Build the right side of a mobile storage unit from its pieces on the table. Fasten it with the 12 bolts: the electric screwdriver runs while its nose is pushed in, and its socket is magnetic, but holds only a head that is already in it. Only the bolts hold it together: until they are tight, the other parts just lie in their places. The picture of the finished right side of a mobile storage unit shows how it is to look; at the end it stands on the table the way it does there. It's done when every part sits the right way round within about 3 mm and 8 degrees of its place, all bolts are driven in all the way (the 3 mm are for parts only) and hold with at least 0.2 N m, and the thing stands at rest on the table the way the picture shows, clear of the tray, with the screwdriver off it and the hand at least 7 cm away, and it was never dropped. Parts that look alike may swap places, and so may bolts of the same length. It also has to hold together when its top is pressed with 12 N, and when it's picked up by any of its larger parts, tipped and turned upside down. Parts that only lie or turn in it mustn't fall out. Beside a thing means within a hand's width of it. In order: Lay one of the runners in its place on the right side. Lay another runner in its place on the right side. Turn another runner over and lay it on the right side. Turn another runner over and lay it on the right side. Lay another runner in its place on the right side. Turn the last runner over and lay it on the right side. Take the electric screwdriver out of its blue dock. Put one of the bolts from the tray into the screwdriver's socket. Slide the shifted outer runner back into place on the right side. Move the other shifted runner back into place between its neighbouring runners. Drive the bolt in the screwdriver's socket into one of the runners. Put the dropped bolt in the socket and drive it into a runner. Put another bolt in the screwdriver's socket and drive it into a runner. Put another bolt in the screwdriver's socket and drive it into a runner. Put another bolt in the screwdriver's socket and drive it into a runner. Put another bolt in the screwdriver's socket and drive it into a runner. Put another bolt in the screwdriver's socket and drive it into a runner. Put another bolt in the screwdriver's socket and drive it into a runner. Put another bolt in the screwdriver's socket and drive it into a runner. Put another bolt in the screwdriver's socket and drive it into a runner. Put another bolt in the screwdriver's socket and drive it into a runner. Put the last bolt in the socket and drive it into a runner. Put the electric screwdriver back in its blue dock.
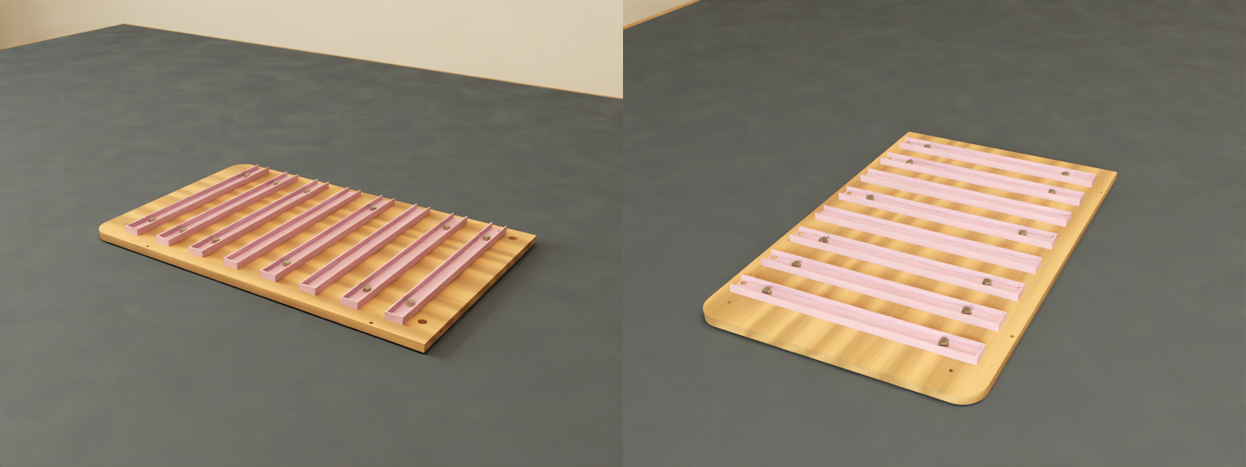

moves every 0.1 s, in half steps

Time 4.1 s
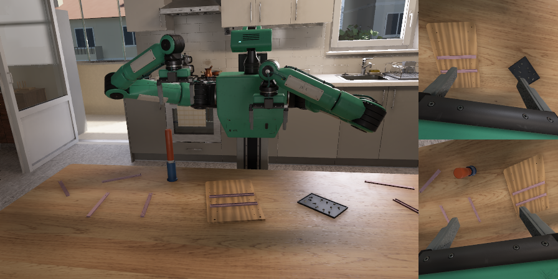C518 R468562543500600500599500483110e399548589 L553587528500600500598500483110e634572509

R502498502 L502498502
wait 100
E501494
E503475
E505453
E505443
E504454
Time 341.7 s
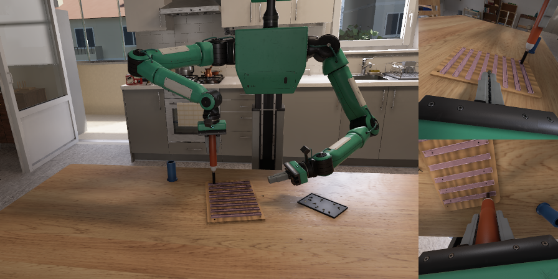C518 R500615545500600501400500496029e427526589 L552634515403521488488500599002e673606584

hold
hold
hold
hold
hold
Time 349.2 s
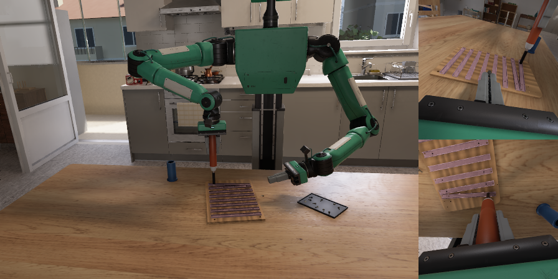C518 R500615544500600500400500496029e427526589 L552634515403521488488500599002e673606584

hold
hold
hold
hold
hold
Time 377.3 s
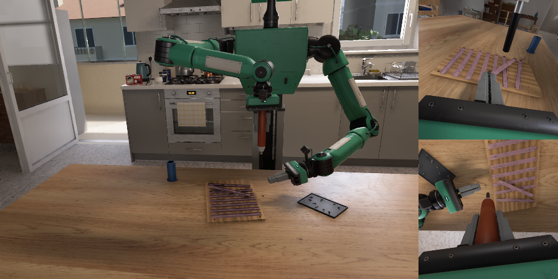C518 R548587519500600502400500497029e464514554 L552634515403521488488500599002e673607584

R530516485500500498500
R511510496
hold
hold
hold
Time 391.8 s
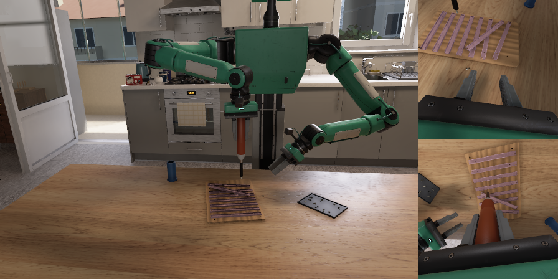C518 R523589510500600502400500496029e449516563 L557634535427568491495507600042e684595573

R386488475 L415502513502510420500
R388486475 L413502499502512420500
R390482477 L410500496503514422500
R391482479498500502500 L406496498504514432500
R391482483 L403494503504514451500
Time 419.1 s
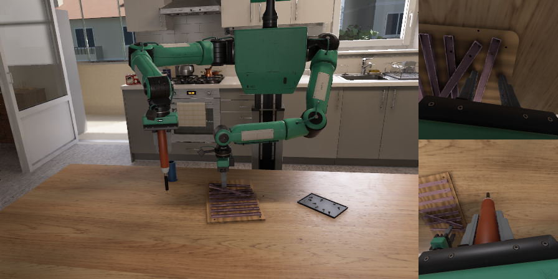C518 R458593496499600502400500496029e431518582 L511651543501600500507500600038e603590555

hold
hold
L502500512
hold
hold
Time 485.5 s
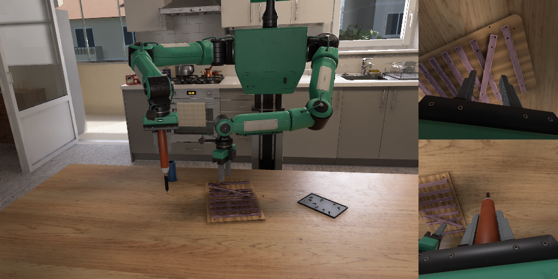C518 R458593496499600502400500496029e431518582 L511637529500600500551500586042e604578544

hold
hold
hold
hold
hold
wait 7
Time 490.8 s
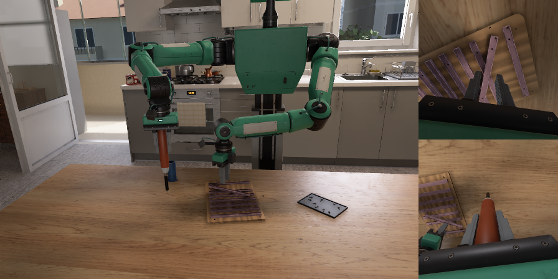C518 R458593496499600502400500496029e431518582 L511641529500600500551500586026e603579545

L502542502
L502532502
L502518502
hold
hold
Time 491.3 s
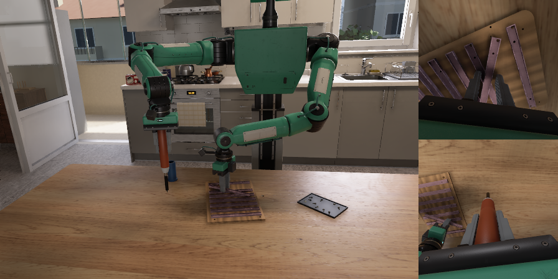C518 R458593496499600502400500496029e431518582 L511649529500600500551500586026e602581547

L502496502500500500484
hold
hold
hold
hold
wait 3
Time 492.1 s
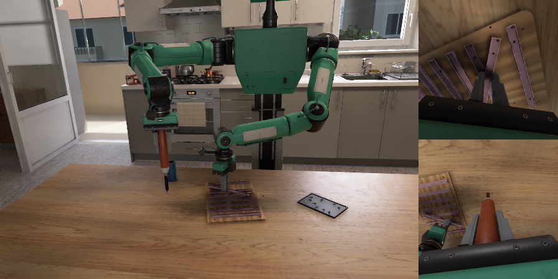C518 R458593496499600502400500496029e431518582 L511649529500600500551500586013e602581547

hold
hold
hold
hold
hold
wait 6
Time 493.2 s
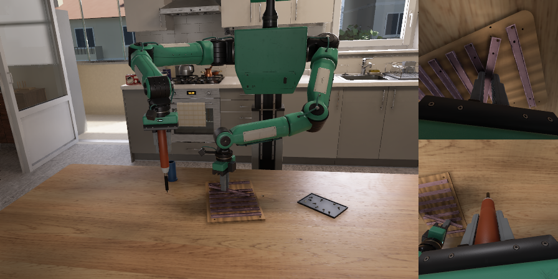C518 R458593496499600502400500496029e431518582 L511649529500600500551500586013e602581547

hold
hold
L503494504
L503484504
L501478508500494500500
L502484512500482500500e497508509
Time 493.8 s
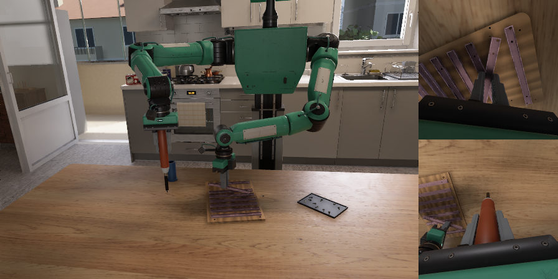C518 R458593496499600502400500496029e431518582 L511646530500600500548500588013e602580546

L503494516500470500500
L503498516500462500500
L503498516500458500500
L503498516498458500500
L503498518498460500500
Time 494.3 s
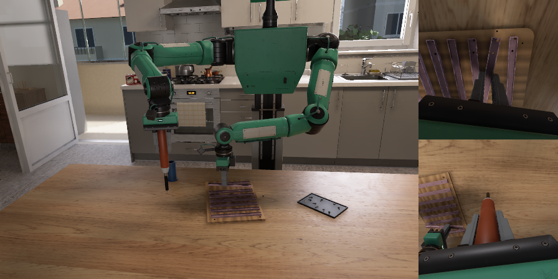C518 R458593496499600502400500496029e431518582 L511646534500600500515500599013e603584550

L505500515500464500500
L504504511500472500500
L503512508500482500500
L503512506
L502506502
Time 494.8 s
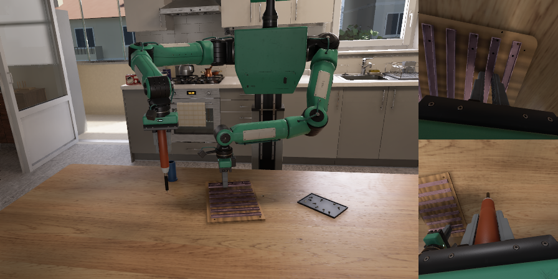C518 R458593496499600502400500496029e431518582 L512649536501600500497500600013e603587552

hold
L502498502
hold
hold
hold
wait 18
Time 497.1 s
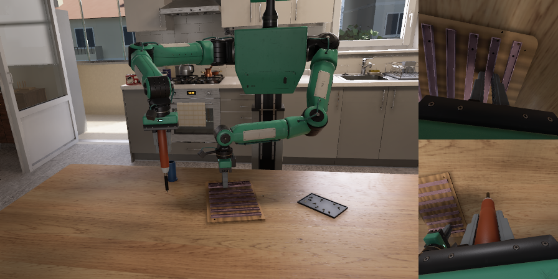C518 R458593496499600502400500496029e431518582 L512649536501600500497500600013e603587552

hold
hold
hold
hold
hold
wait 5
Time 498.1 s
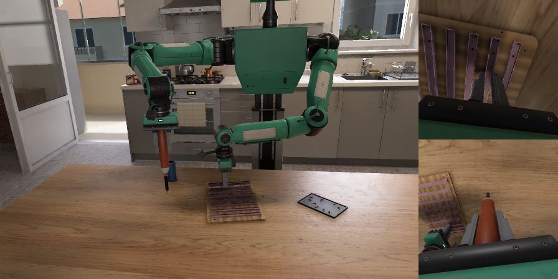C518 R458593496499600502400500496029e431518582 L512649536500600500497500600013e603587552

hold
hold
hold
hold
hold
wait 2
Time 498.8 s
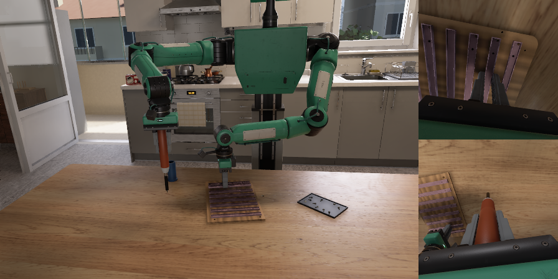C518 R458593496499600502400500496029e431518582 L512649536501600500497500600013e603587552

hold
hold
hold
hold
hold
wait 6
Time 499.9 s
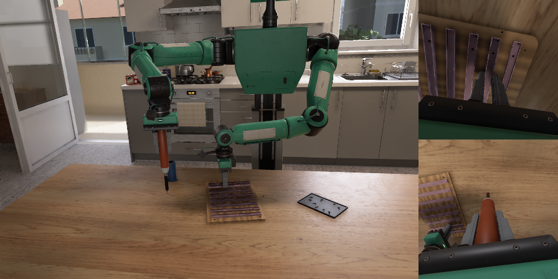C518 R458593496499600502400500496029e431518582 L512649536501600500497500600013e603587552

hold
hold
hold
hold
hold
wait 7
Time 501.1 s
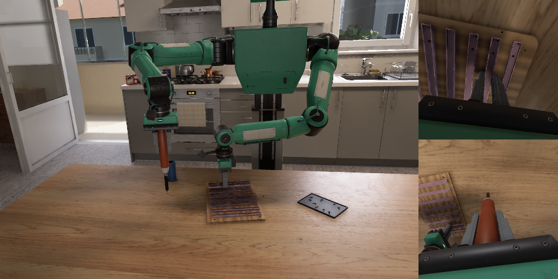C518 R458593496499600502400500496029e431518582 L512649536501600500497500600013e603587552

L502502502498498502500
L503504504
L503504504498500502500
hold
L502502502
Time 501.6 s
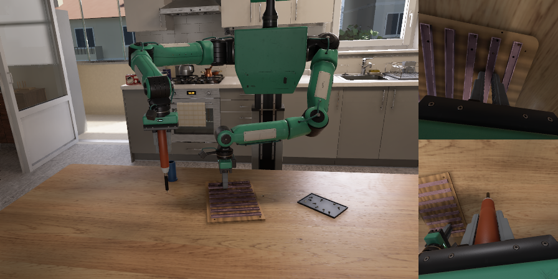C518 R458593496499600502400500496029e431518582 L512650536499600499496501600013e604588553

L502502502
L502504502
hold
hold
hold
hold
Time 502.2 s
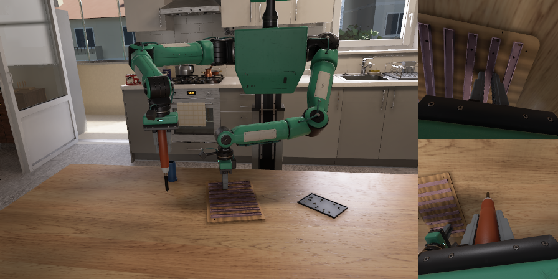C518 R458593496499600502400500496029e431518582 L512651536499600499496501600013e604588553

hold
hold
hold
hold
hold
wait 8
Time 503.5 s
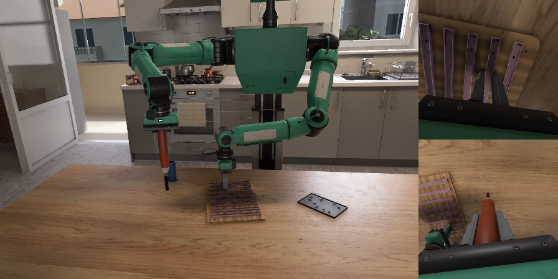C518 R458593496499600502400500496029e431518582 L512651536499600499496501600013e604588553

hold
hold
hold
hold
hold
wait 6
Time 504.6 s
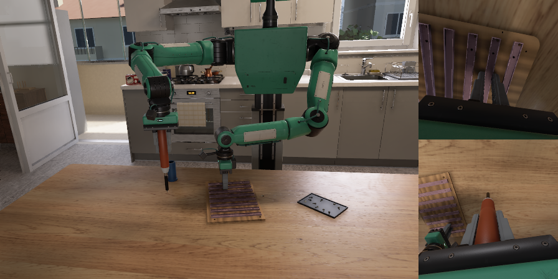C518 R458593496499600502400500496029e431518582 L512651536499600499496501600013e604588553

hold
hold
hold
hold
hold
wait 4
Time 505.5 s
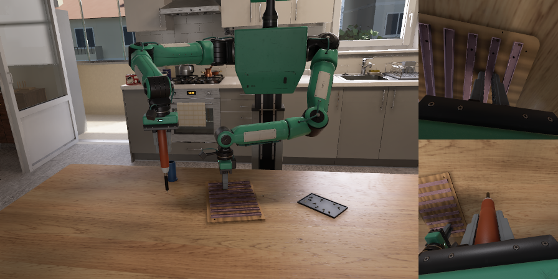C518 R458593496499600502400500496029e431518582 L512651536499600499496501600013e604588553

hold
hold
hold
hold
hold
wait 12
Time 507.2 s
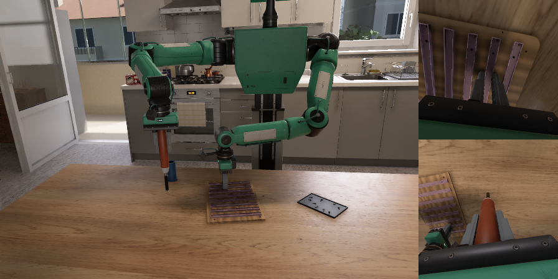C518 R458593496499600502400500496029e431518582 L512651536499600499496501600013e604588553

hold
hold
hold
hold
hold
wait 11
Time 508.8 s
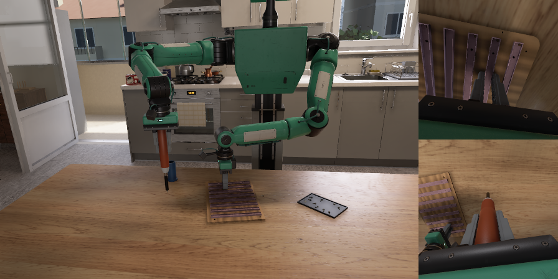C518 R458593496499600502400500496029e431518582 L512651536499600499496501600013e604588553

hold
hold
hold
hold
hold
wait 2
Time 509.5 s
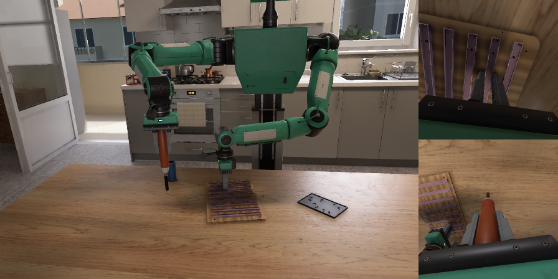C518 R458593496499600502400500496029e431518582 L512651536499600499496501600013e604588553

hold
hold
hold
hold
hold
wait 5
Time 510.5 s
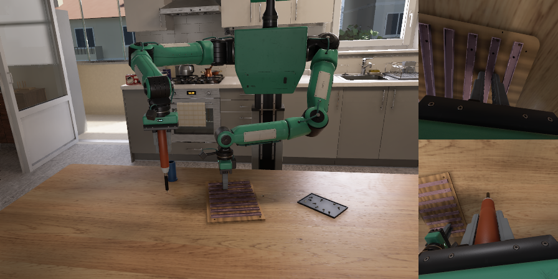C518 R458593496499600502400500496029e431518582 L512651536499600499496501600013e604588553

hold
hold
hold
hold
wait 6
L502500502500500500511
